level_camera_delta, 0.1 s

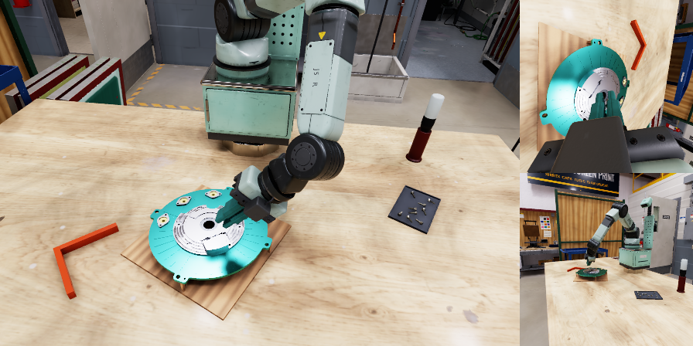R -52 470 447, -67 74 11, -73 -68 7, 8. Camera 600, 2 62 78, 100 -3 0

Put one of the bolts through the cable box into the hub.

R501501501515481490492
